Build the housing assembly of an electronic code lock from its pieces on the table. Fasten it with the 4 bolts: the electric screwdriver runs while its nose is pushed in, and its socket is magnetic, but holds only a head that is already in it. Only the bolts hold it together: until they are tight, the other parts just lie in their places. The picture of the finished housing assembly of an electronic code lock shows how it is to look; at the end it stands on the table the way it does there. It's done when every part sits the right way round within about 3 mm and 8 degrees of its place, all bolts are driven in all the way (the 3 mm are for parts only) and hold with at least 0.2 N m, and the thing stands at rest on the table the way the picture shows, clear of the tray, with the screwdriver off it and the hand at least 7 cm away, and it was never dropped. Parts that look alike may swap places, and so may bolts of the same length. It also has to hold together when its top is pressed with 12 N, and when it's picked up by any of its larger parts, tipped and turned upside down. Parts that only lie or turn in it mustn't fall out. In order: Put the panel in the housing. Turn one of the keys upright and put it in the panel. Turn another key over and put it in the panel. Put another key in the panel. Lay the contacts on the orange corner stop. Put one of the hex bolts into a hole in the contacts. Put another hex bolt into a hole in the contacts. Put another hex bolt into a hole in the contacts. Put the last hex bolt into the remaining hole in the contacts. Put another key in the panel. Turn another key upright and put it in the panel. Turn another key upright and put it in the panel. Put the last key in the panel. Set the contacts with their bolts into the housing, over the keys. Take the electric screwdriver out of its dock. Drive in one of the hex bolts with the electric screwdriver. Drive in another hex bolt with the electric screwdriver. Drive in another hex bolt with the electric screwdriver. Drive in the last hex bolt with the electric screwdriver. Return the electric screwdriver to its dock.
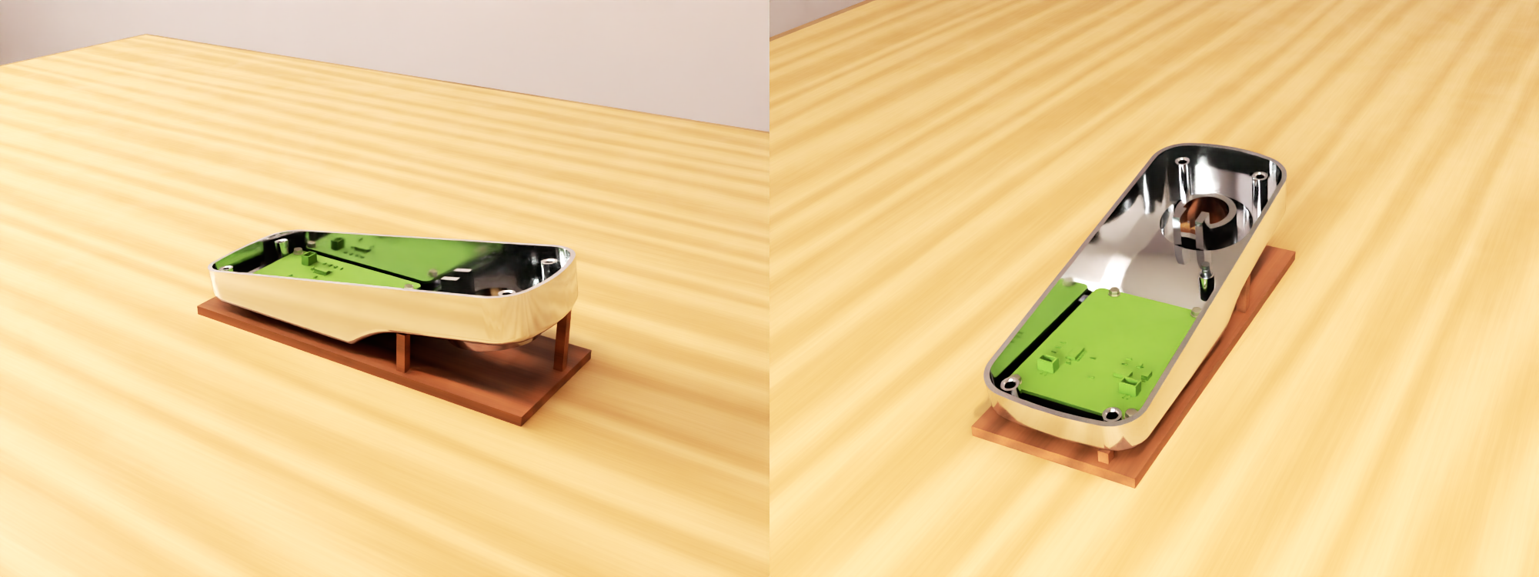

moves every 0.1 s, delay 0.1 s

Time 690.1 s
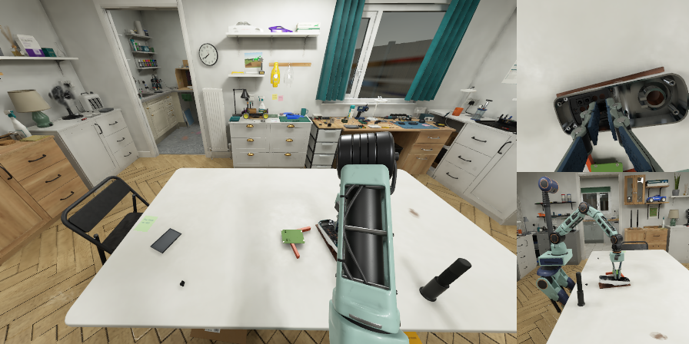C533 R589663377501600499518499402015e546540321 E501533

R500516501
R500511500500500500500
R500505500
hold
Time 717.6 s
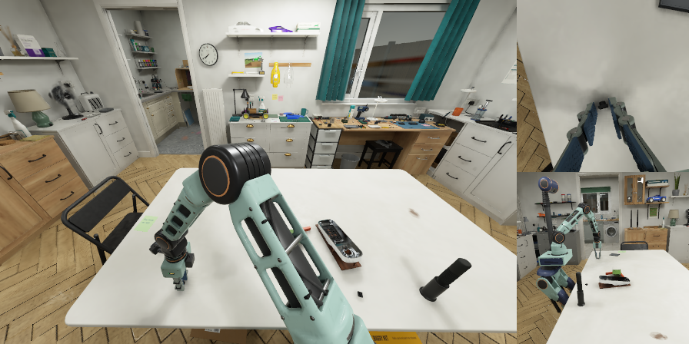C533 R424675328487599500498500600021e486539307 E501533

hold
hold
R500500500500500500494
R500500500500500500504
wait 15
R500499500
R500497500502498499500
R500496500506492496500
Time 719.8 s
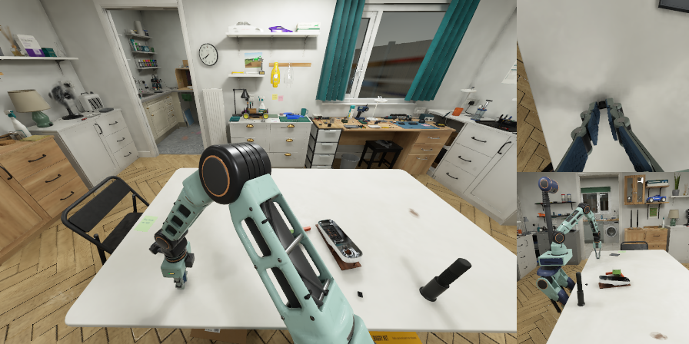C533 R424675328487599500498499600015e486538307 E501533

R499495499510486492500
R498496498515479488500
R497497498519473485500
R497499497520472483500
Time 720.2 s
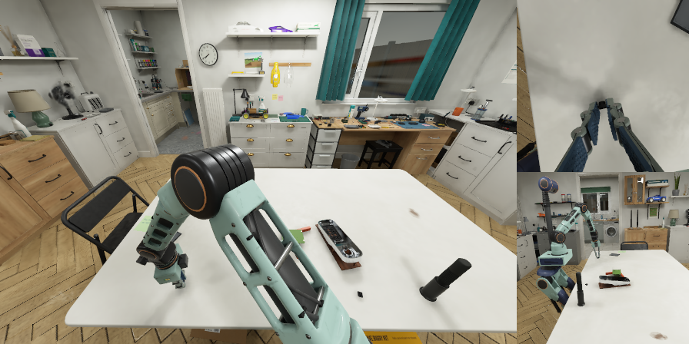C533 R424673328498599515472485595015e480537299 E501533

R498499497520472481500
R498500498519472479500
R497502498518472476500
R497503498516474473500
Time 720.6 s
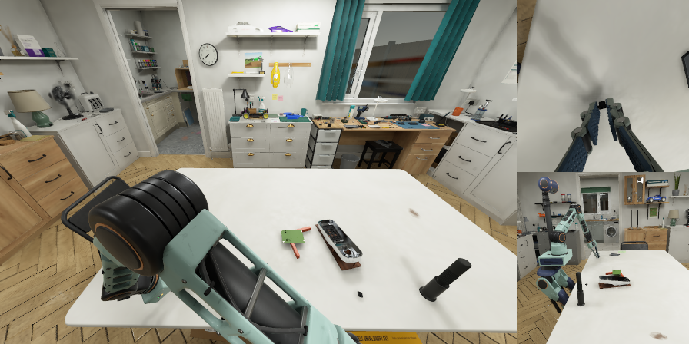C533 R423672327513589544431477568015e466539283 E501533

R497503498516476473500
R498504497513480477500
R499505497510485484500
R500505499505491491500
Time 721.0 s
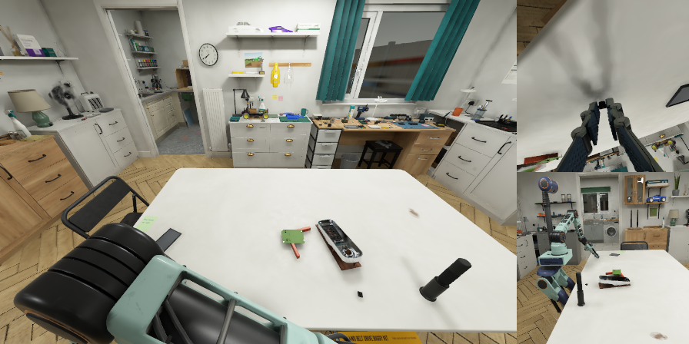C533 R421674326525570567408495539015e453551271 E501533

R500504500502496496500
hold
R500500500500500499514
R500500500500500500510
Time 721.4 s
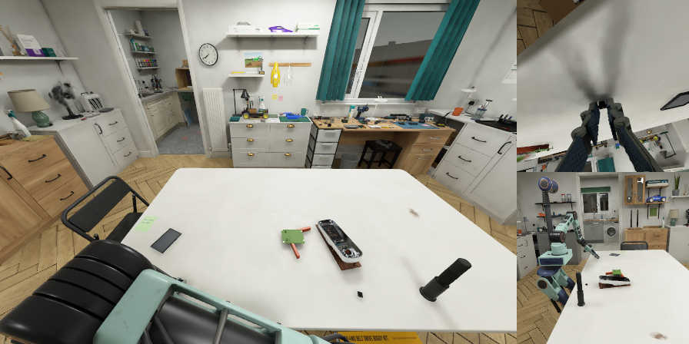C533 R421675326525567570406500533015e451555268 E501533

hold
hold
R500499500
R500497500
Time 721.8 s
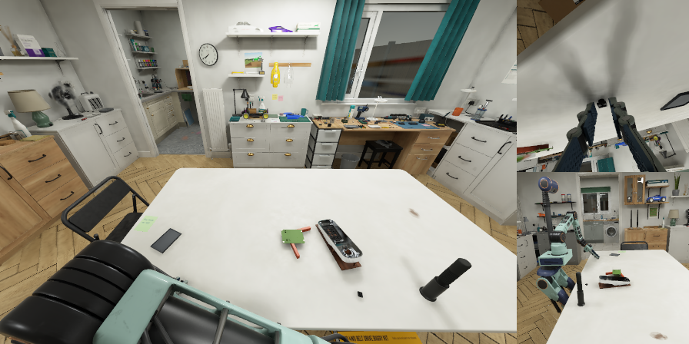C533 R421675326525567570406500533025e450555268 E501533

R500495500
R500493500500505504500
R500492501500511510500
R500493501500519519500
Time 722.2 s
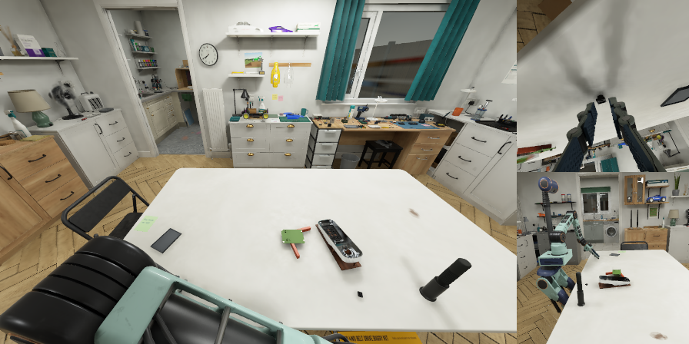C533 R421673326525568569408496538025e451553268 E501533

R500495501499527526500
R501497501499532530500
R500498501499534531500e511485504
R500499500498536529500
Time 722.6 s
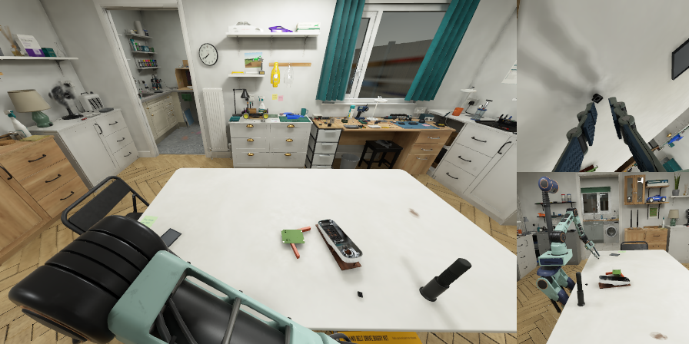C533 R422671326523577559438465570025e456547271 E501533

R501500501497538527500
R500499502497539526500
R501499501497538524500
R501499501496538522500
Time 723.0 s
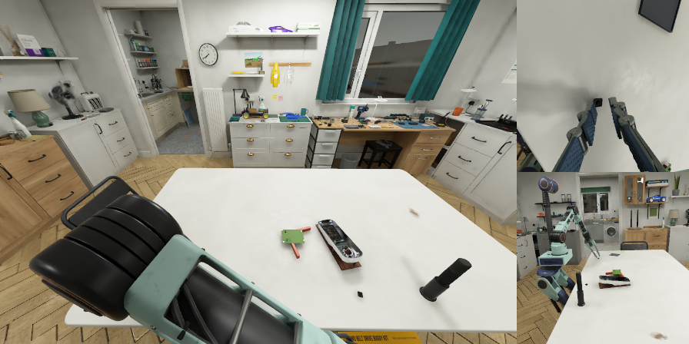C533 R422671326518588545502454589025e460542274 E501533

R501499501495538520500
R500499502495540518500
R500499501494541517500
R500499502493542516500
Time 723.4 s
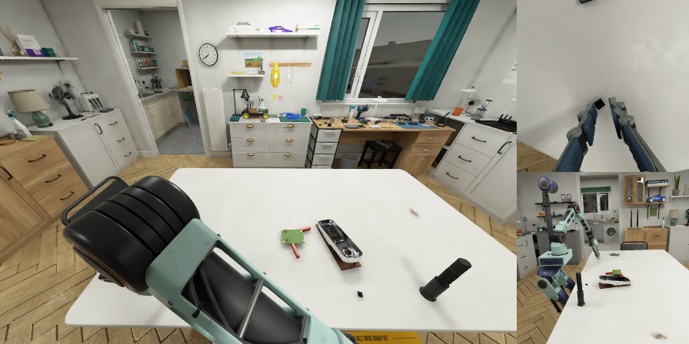C533 R422670327513595529563469571025e464539278 E501533

R501499502493544514500
R500499501492544511500
R500500501492543510500
R501501502492540508500
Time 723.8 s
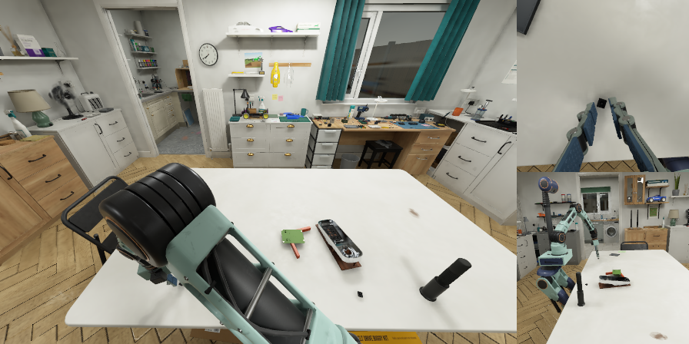C533 R422670327508599512598490517025e468538284 E501533

R501501502492536507500
R500502500494526505500
R501502500497515503500
R501501500499506501500
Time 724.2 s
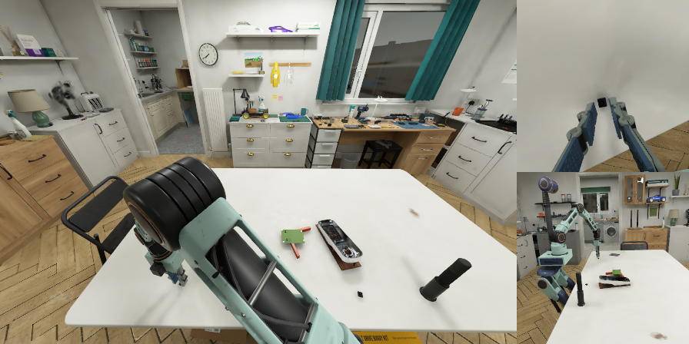C533 R422671327501600500596499471025e470538289 E501533

hold
R500500500500500500500
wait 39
R499501500
R499502500500501500500
R499504500
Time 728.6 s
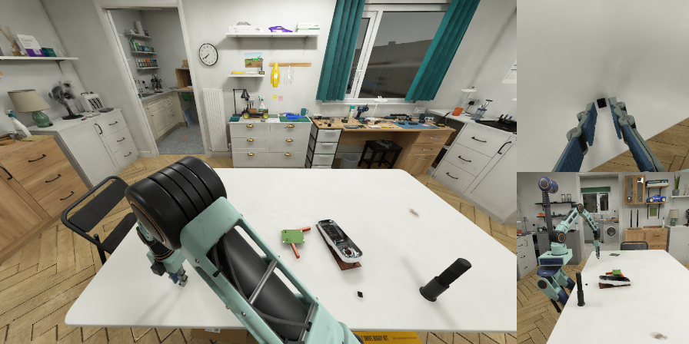C533 R422671328501600500595499468025e470538289 E501533

R500507501500501500500
R500508501500502500500
R500505501
R499502500
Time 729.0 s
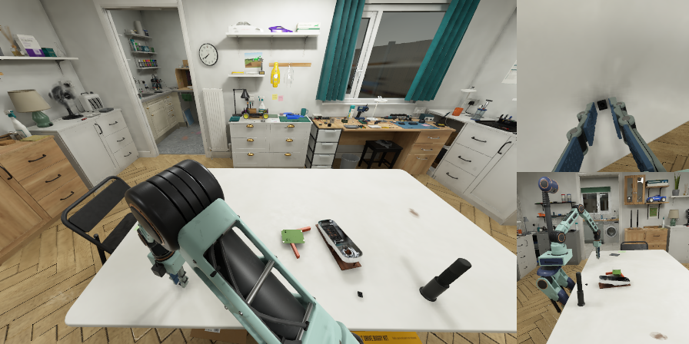C533 R422674328501600500594499466025e469540290 E501533

R500501500
hold
hold
R500500500500500500484
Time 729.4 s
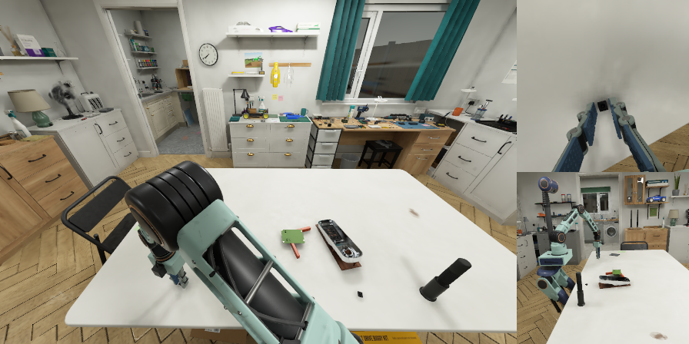C533 R422674328501600500594499466025e469540290 E501533

hold
hold
hold
hold
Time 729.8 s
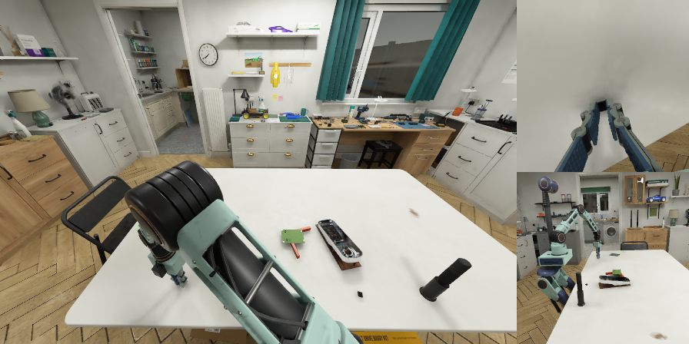C533 R422674328501600500594499466015e469540290 E501533

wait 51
R500498500
R501494501
R506487503500501500500
R513479505500502500500
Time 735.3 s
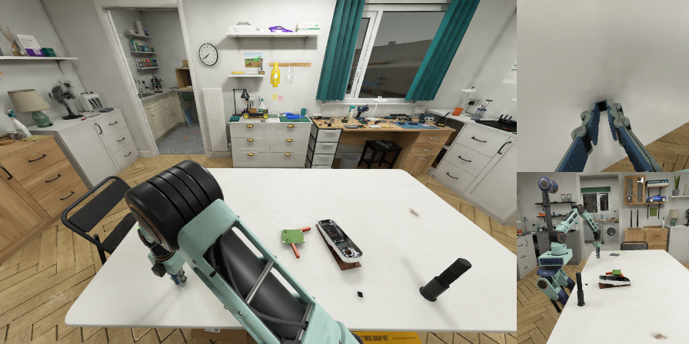C533 R422673328501600500594499466015e469540290 E501533

R522474509499504500500
R531472512499506500500
R538475515500507500500
R542480516500508499500
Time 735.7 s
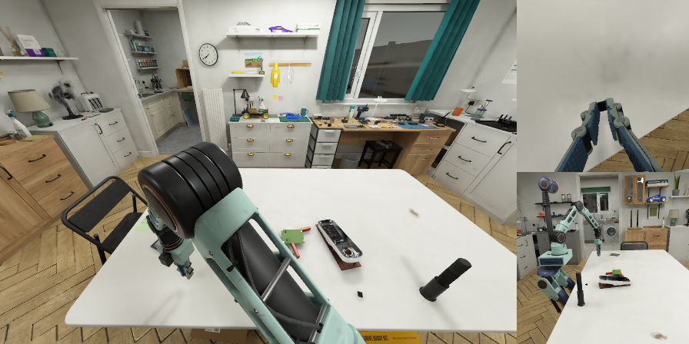C533 R431663331500600500592500460015e477532289 E501533

R543488516499508499500
R543495515500508499500
R543499515500508499500
R542500515500508500500
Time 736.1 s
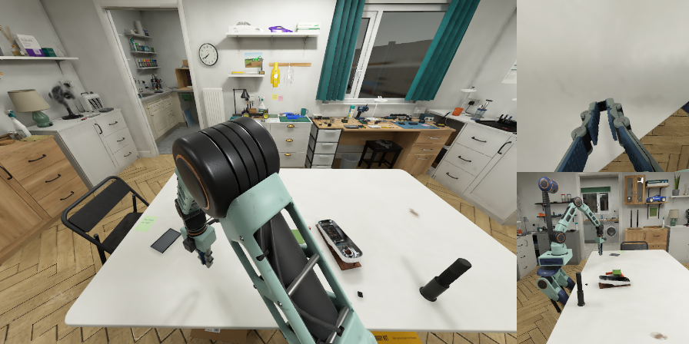C533 R449657338500600500586500450015e488525289 E501533

R542499517500508500500
R543498517500508499500
R544498517500508499500
R544500517500508500500
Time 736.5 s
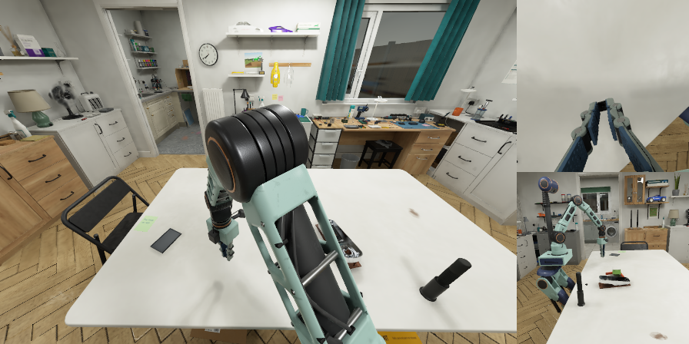C533 R468656345500600499580499440015e496522292 E501533

R546502518500509500500
R546502518500509499500
R545501517500508499500
R546501516500508499500
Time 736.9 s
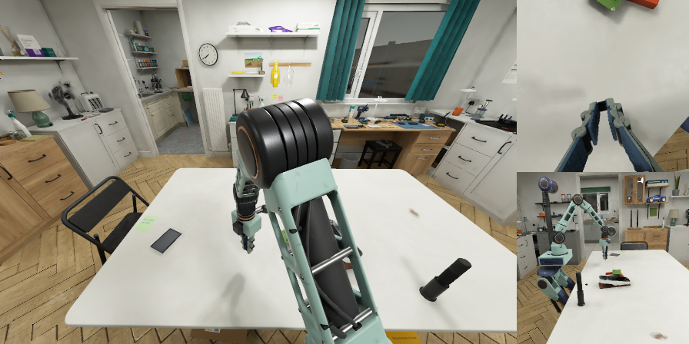C533 R487657352500600499571499430015e503521296 E501533

R546500516500509500500
R545500517501509500500
R545500517501508499500
R545501517500508499500
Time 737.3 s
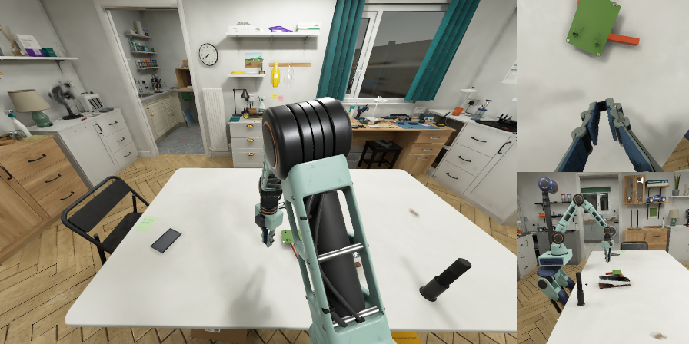C533 R507657359500600499562499421015e510522301 E501533

R546500517500508500500
R545499518500508500500
R545499518501508500500
R545500518501509499500
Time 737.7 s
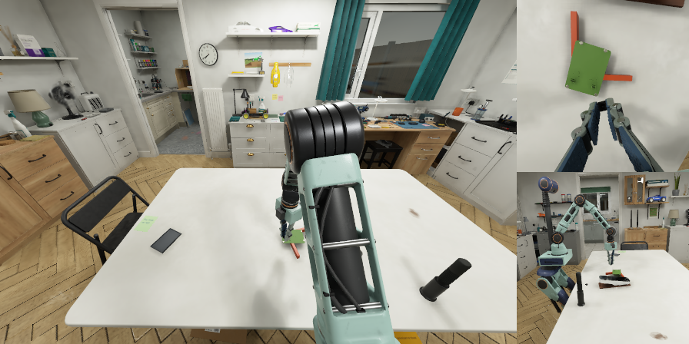C533 R527657367500600499552499414015e518524306 E501533

R547501518501509499500
R546501518501508500500
R545501517500508500500
R543500516500508500500
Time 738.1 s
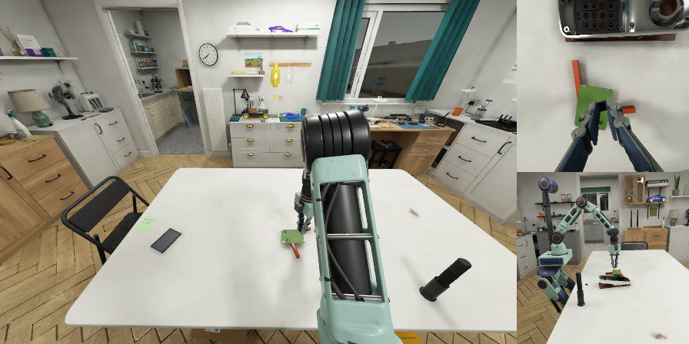C533 R547657375500600500540500409015e526529312 E501533

R542500515501508500500
R542501515501508500500
R544504516501508499500
R545507518501508499500
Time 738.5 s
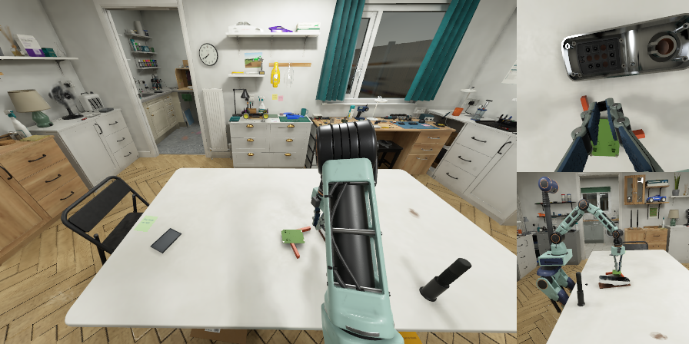C533 R565657381499600500529500404015e534535318 E501533

R540511515501507500500
R530514511501506500500
R518517507
R507518503500501499500
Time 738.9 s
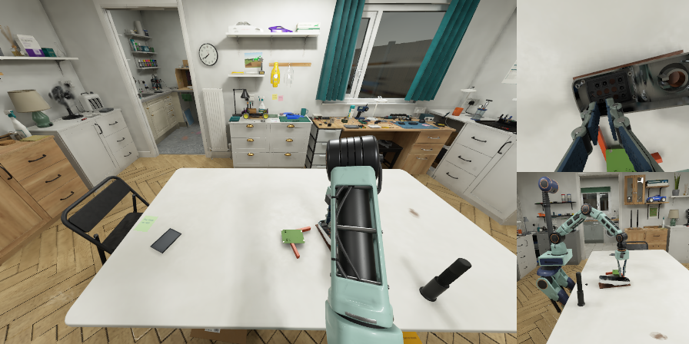C533 R582662387499600500519500402015e543544325 E501533

R501516501
R499511501
R499506500
hold
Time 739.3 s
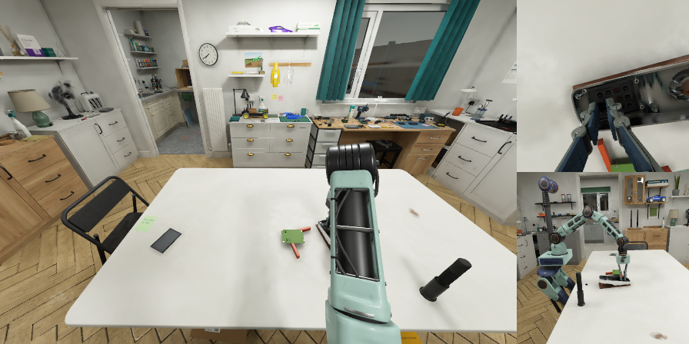C533 R584668388500600500518500402015e545548327 E501533

hold
hold
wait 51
R500501501500500501500
R500503501
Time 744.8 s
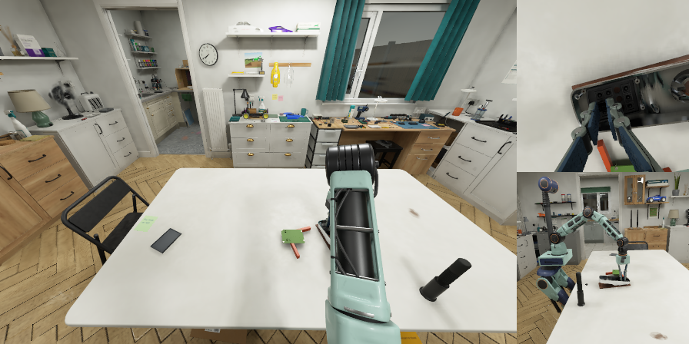C533 R583669388500600500518500402015e545548327 E501533

R500504500
R499504500
R499504500
R500503500
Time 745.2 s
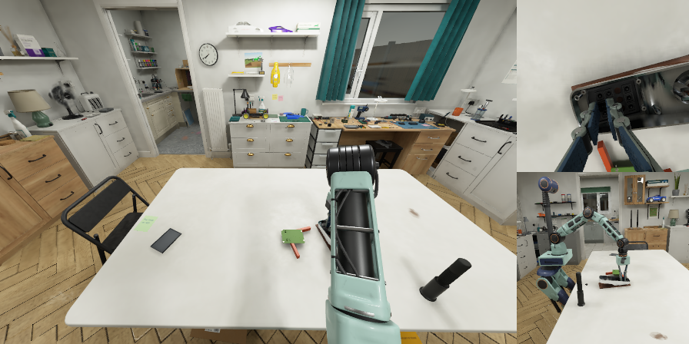C533 R583670388499600500518500402015e546549328 E501533

R500502500
R500501500500500500515
R500500500500500500505
hold
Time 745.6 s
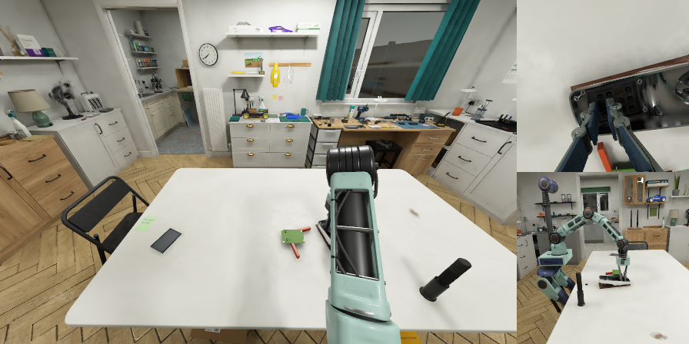C533 R583671388499600500518500402017e546550328 E501533

R500500500
hold
hold
hold
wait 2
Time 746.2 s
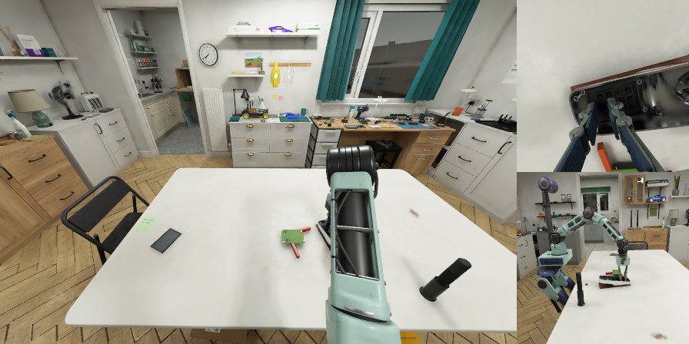C533 R583671388499600500518500402020e546550328 E501533

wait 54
R500496500
R500492500
R500485500500501500500
R500480498500503500505
R501476488500510500500
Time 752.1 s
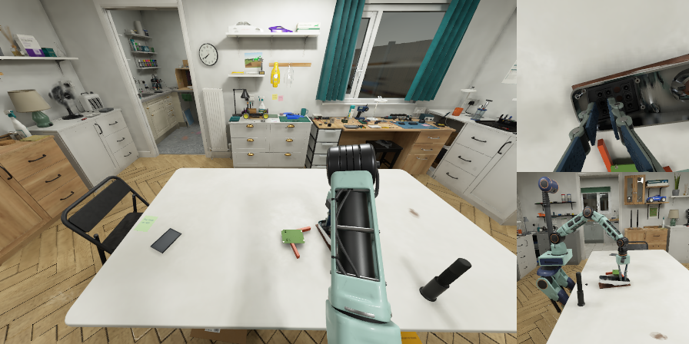C533 R583668388499600500517500401020e545548327 E501533

R502476478500519500500
R503478467500528500500
R502481459499535501500
R503487454499539501500
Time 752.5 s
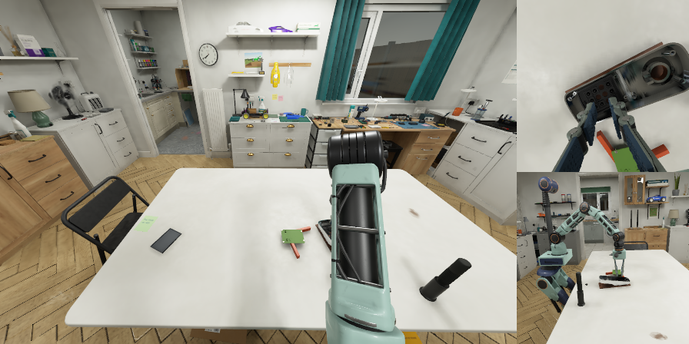C533 R584658380500600501491501400025e541538321 E501533

R504493452499540500500e485481484
R505497450498541500500
R505498449498543500500
R505500449499543500500
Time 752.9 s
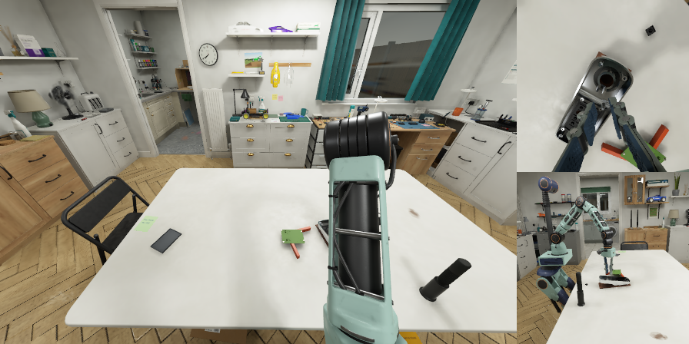C533 R586654359499600501436500423025e536529312 E501533

R504502450499542500500
R504507451499541501500
R504513453499540501500
R503520456499536500500
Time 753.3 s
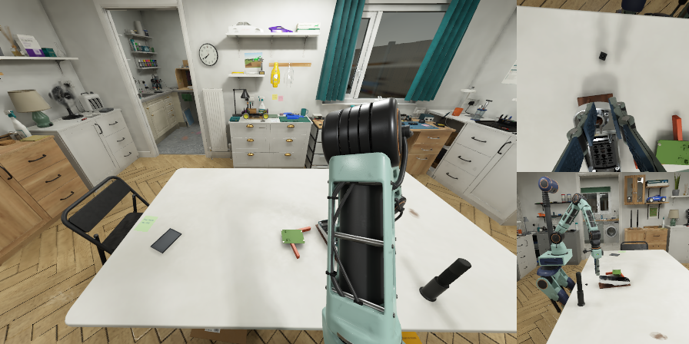C533 R587655338499600501403499476025e533524306 E501533

R502526460499532499500
R502527471499524500500
R501525481499516500500
R501518490499509500500
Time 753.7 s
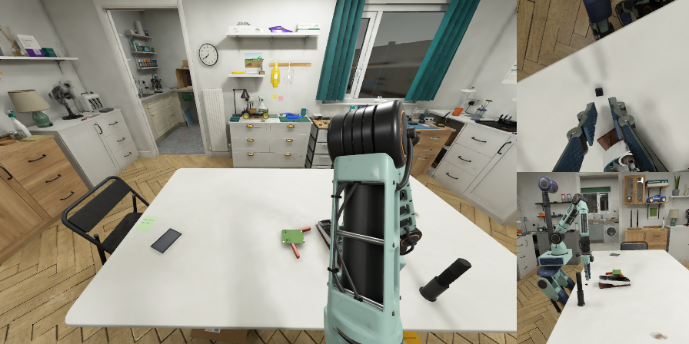C533 R589665322499600501403499524025e537525308 E501533

R500512496
R500506499
hold
hold
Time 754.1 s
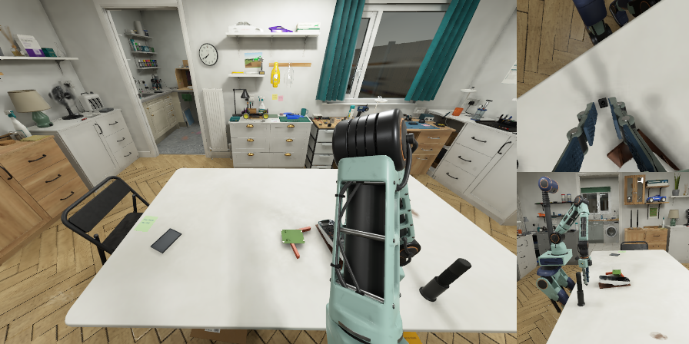C533 R589671319499600500405499531025e540528311 E501533

hold
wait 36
R500501500
R500503500
R500506500
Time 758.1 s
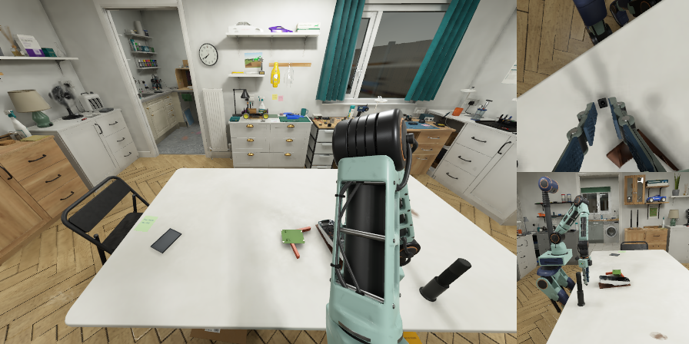C533 R589671319499600500405499531025e540528311 E501533

R500508499
R500507499
R500505499
hold
